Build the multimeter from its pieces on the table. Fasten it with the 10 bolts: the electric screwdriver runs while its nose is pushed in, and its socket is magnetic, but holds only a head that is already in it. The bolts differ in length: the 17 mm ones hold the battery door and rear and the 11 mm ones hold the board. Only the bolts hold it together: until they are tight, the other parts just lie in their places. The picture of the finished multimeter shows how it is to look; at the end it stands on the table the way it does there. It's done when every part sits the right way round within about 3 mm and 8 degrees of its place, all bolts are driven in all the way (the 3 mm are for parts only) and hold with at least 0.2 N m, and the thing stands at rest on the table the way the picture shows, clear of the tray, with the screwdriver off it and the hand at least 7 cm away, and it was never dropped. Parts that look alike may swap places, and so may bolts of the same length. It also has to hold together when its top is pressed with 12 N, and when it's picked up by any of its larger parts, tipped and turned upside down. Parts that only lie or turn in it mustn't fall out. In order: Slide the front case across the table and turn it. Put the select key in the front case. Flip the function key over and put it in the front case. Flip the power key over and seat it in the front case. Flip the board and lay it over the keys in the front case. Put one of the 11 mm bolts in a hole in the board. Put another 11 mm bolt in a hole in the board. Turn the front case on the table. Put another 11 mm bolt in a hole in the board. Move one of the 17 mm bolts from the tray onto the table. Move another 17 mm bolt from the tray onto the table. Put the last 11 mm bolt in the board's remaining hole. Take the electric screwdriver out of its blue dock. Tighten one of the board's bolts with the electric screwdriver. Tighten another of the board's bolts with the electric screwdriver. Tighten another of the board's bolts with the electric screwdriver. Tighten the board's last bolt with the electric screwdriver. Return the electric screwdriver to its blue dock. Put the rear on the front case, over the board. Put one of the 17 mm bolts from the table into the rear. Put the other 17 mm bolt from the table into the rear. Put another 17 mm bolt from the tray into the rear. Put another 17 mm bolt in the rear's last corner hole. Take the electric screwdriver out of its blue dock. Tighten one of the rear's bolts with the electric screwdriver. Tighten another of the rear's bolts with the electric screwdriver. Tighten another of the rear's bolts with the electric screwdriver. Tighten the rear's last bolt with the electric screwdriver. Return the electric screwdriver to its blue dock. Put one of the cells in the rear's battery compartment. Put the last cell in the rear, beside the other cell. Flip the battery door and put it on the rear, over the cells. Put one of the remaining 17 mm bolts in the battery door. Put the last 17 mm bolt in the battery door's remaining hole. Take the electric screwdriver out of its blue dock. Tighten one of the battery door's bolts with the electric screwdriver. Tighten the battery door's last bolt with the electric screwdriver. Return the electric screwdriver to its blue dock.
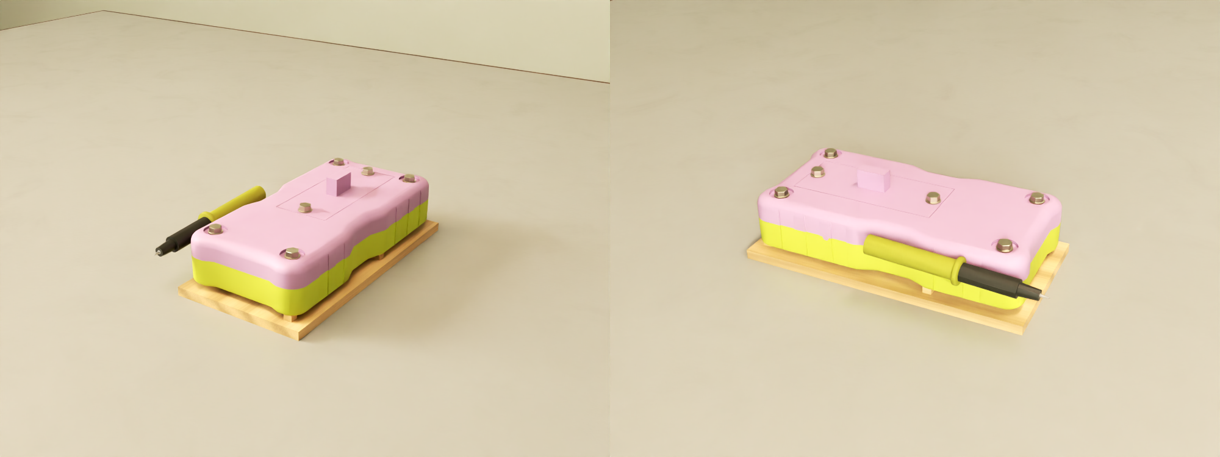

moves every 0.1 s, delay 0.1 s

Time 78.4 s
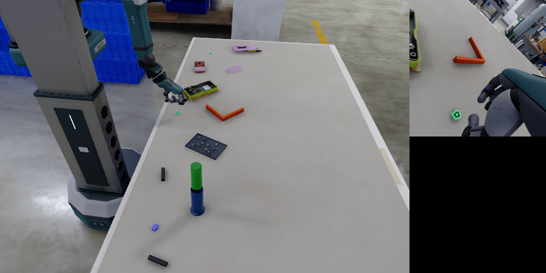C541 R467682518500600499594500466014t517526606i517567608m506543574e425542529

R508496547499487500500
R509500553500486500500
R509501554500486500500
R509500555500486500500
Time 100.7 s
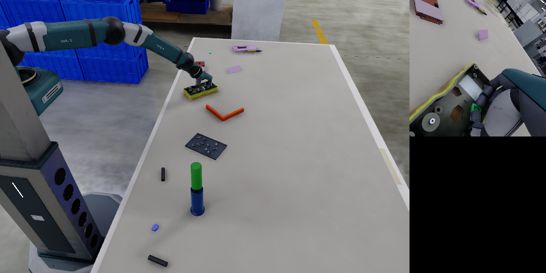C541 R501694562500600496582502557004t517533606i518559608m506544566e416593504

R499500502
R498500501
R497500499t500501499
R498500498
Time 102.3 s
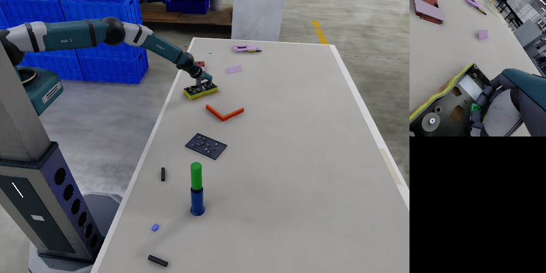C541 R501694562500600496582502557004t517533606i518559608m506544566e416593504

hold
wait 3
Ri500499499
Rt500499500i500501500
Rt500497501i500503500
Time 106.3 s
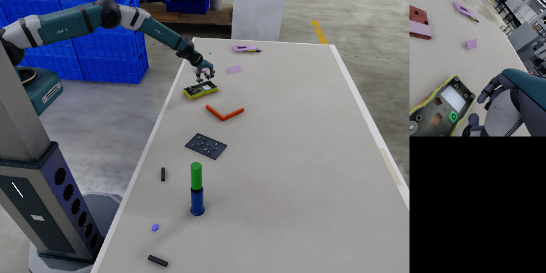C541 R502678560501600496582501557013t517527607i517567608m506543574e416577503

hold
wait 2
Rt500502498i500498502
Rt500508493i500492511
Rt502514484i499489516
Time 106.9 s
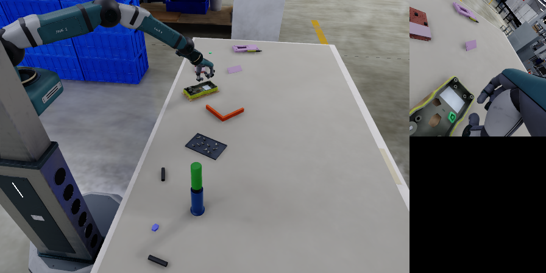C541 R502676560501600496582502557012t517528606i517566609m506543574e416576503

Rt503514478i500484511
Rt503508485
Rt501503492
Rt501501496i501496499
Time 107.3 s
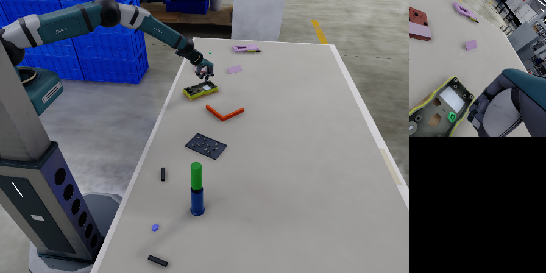C541 R502676560501600496582502557000t520543585i517552625m506543574e416576503

Rt500501496
hold
R498503501t500500499i500499500
R496507504502500499500
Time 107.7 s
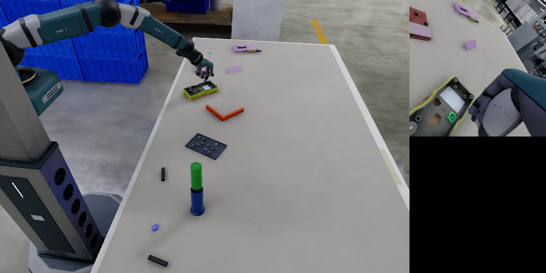C541 R502676560501600496582502557000t521544580i518548624m506544574e416576503

R494511507503501498500
R493513509504501497500
R492514510505501496500
R492515510505500496500i500501500
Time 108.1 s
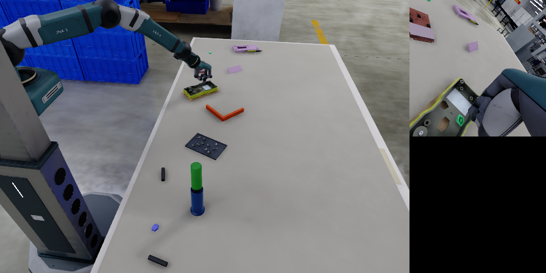C541 R500680563503600500583498556000t521544581i517547624m506544574e415578504

R494515507503500498500
R496515504502500499500i499500500
R499511502i500498500
hold
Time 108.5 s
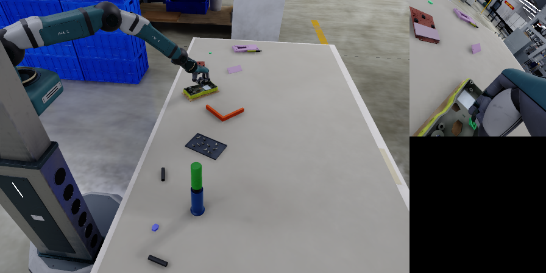C541 R497687566507600505583492555000t521544581i517548624m506544574e415581506

Ri500501500
Ri500501500
hold
R500501500
R499504500
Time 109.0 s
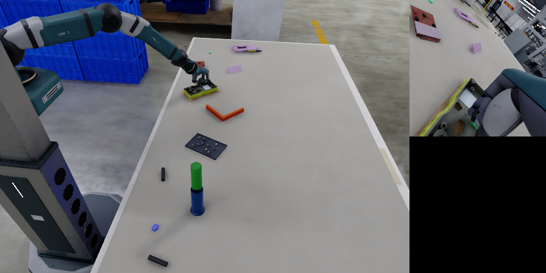C541 R497688566507600505583491555000t521544581i518545624m506544574e415582506

R500507500i500502501
R501505499
R502502497500501500500
R502500496
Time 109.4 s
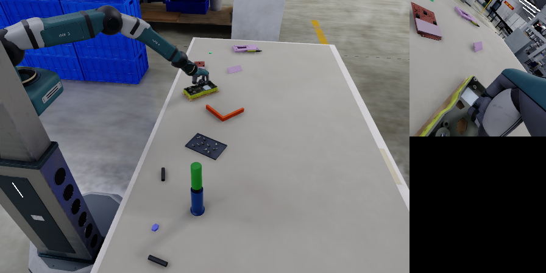C541 R498690566507600505583492555000t521544581i518547624m506544574e415584506

R502500496i499501500
R502500497
R502501497500501500500
R502501497
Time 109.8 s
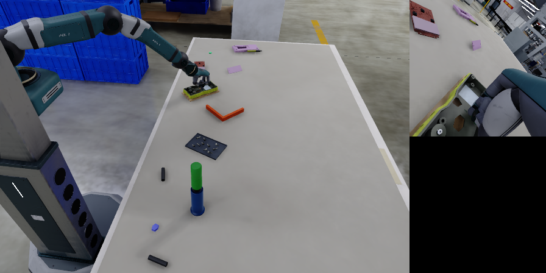C541 R498690564507600505583491555000t521544581i518546624m506544574e415584506

R502501496i500502501
R502501496
R503501496500501500500
R503502495i499503501
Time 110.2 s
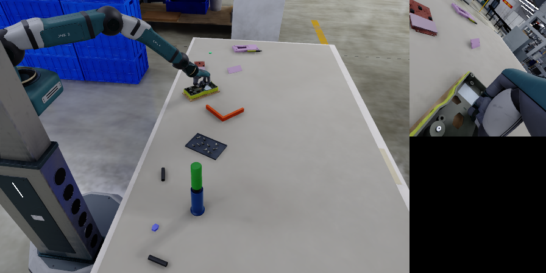C541 R499690563507600505584492554000t521544581i518546624m506544574e416584505

R503501495500501500500
R502497496
R502491498
R503482498499500502500
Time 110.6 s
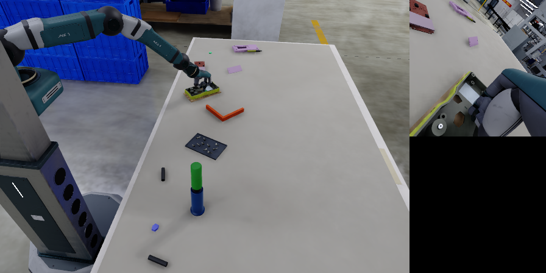C541 R500690561507600505584492553000t521544581i517548625m506544574e416584504

R503477496497501504500
R504474495497501505500i500499500
R503478496497501505500
R502486498
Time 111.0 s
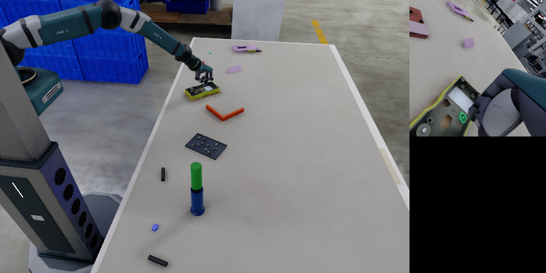C541 R501681560502600501585498552000t521544581i517548625m506544574e416578503

R501495499
hold
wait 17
R500501500
R499508502501500498500
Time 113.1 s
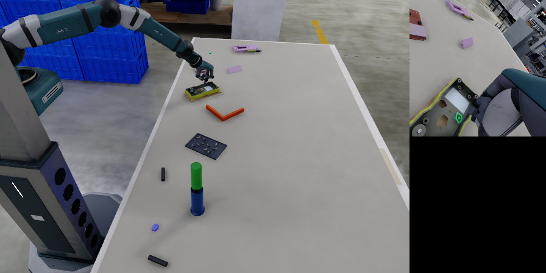C541 R502678559500600500586500552000t521544581i517548624m506544574e416577503

R499518504503499495500
R498522504503499494500
R499521502503500496500
R499513501502500498500
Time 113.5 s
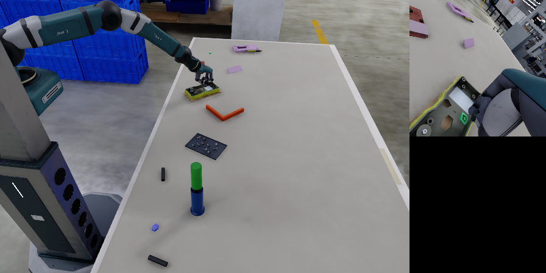C541 R501684561505600503585494553000t521544581i517548625m506544574e416580504

hold
hold
hold
hold
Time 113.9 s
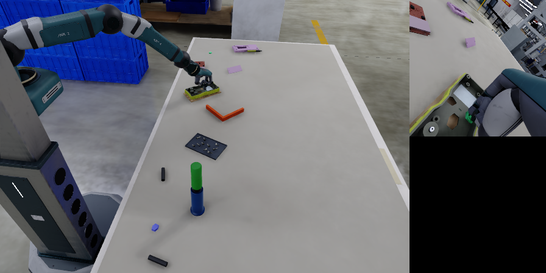C541 R501688561507600505585491552000t521544581i517548625m506544574e416583504

R501500500
R501502500
R501504500
R500504500
R500504499
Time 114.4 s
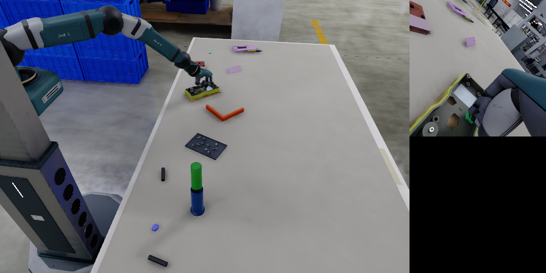C541 R502689561507600505585491552000t521544581i517548625m506544574e416584504

hold
R501502499
R501501499
R501501498500501500500
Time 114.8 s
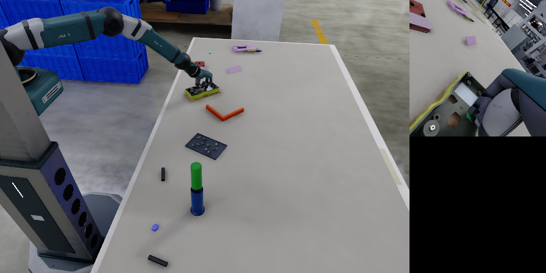C541 R502690561507600505585491552000t521544581i517548625m506544574e416585504

R502500497
R502501497
R501502498
R500501499
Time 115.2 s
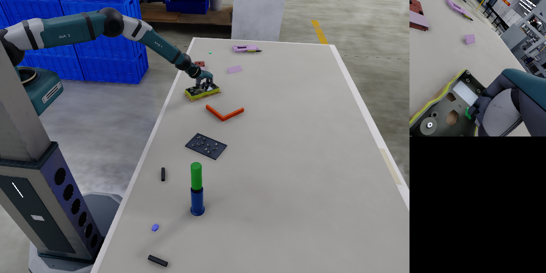C541 R502690560507600505585491552000t521544581i517548625m506544574e417585503

R500497500
R500491499
R501483497499501503500
R503477496497501505500
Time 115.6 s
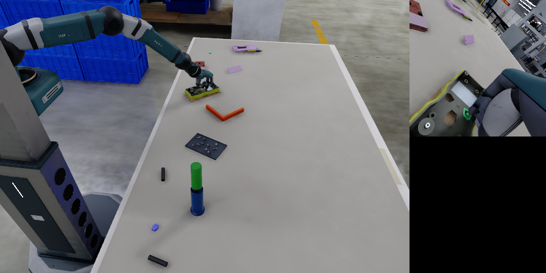C541 R503688559507600504585492551000t521544581i517548625m506544574e417584503

R504475496497501505500
R503479497497500505500
R501488498498500503500
R500496499
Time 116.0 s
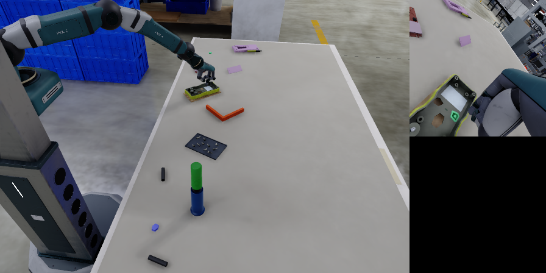C541 R503680558501600501586499551000t521544581i517548625m506544574e417578502

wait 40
Rt500500501i499502501
Rt499499515i498515503
Rt497484537i497534504
Rt495456541i498545501
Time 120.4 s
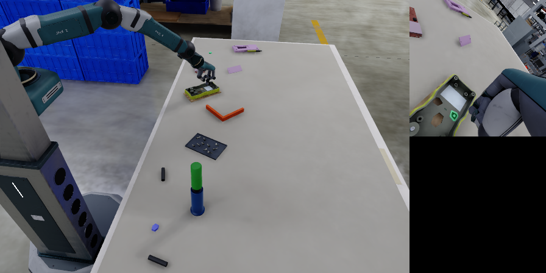C541 R503679557500600500586500551000t520544585i517551626m506544574e417578502

Rt496450526i500542497
Rt498463506
Rt500481497i501513496
Rt500491498
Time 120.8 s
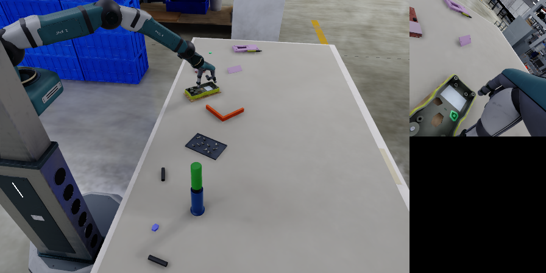C541 R503679557500600500586500551060t516496625i515599626m506544574e417578502

hold
Rt500503501i500498501
R495500506500499500500t500516501i500489500
R488500515500497500500t500516500
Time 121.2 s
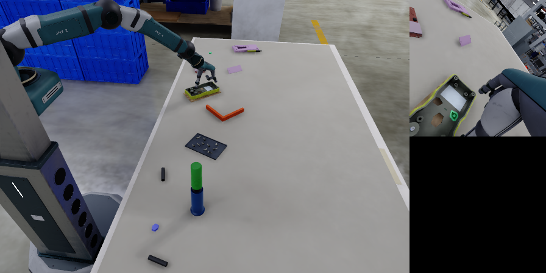C541 R503679557500600500586500551070t516488623i516601625m506544574e417578502

R483499522500495500500t500512497i500491495
R481499524499494499500t500508491i500489485
R486500517t500511484i500488483
R494500508t500509486i501490488
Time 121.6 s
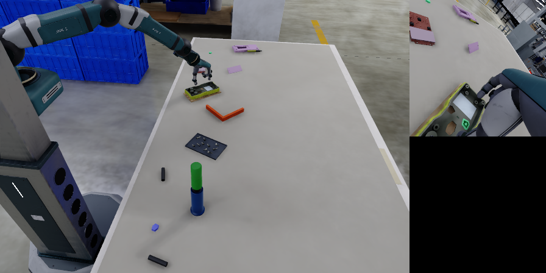C541 R498678565500600499583500556042t516507621i516584620m506544574e414577506

R499500502500500500500t500511491i501490496
R499500501t501511496i501494499
Rt501509499i501495500
Rt500502500i500497500 B501500500
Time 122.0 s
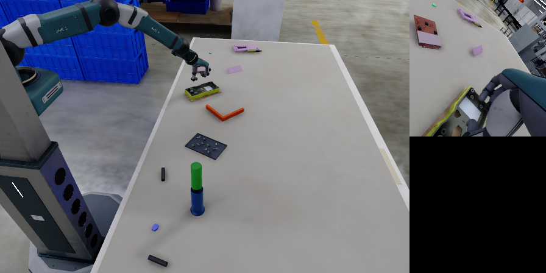C541 R496679567500600499582500557021t516521607i517571608m506544574e414577506

Rt500499500 B507500500
Rt500499500 B515500500
Rt500499499i500499499 B525500500
Rt500503499i501495498m500500498 B534500501
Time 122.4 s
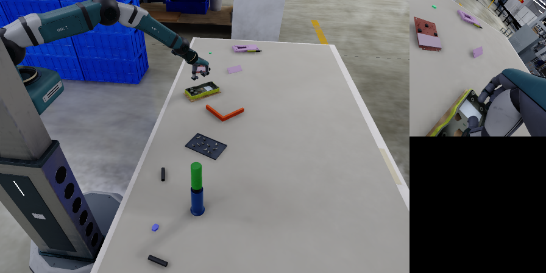C541 R496678570500600500582500557017t517524607i517568608m506544574e414576509

Rt500507498i501492497m500500497 B542500501
Rt501508498i502492497m500500497 B549500501
Rt500500501i499504502m500500502 B556500500
Rt500497502m500500502 B562500500
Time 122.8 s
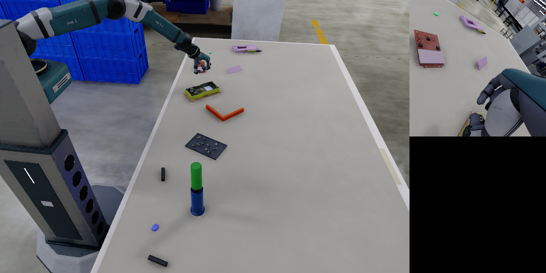C541 R498678584500600500582500557010t517528605i518562606m506544572e416576526

Rm500500502 B567500501
R500500501m500500501 B570500501
B572500501
B573500500
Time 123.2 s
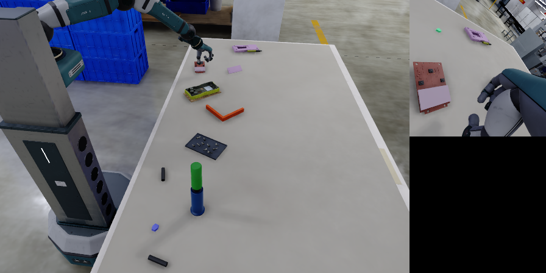C541 R502678610500600500582500557014t517527606i517567608m506543574e420576553

R500500500500500500500 B573500501
B572500501
B570500501
B566500500
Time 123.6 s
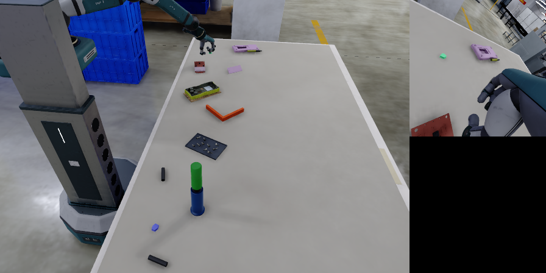C541 R506679640500600500582500557014t517527607i517568608m506543574e424577583

R500499499 B560500500
B554500501
B547500501
B540500500
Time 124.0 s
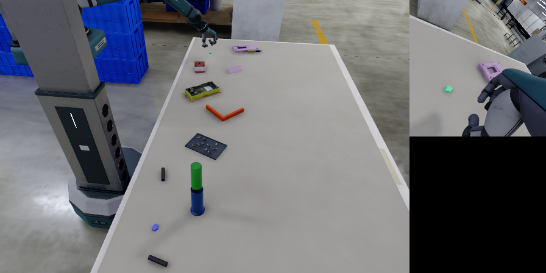C541 R510679667500600499582500558014t517527607i517568608m506543574e428576608

B531500500
B522500500
B513500500
hold
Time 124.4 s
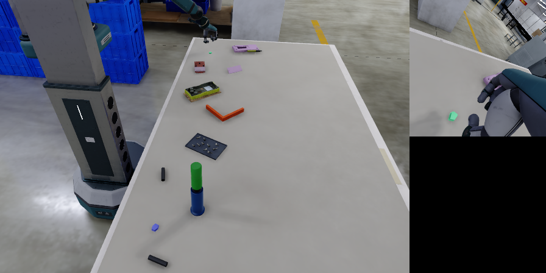C541 R512679683500600499582500558014t517527607i517568608m506543574e430576622

hold
hold
R500500500
hold
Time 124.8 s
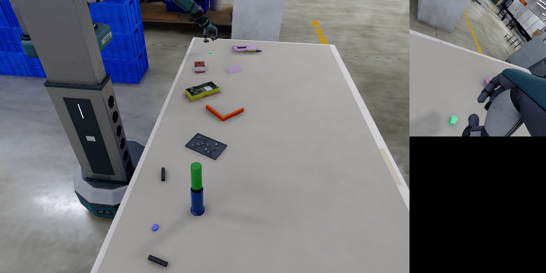C541 R512678684500600500582500558014t517527607i517568608m506543574e430576623

hold
hold
hold
hold
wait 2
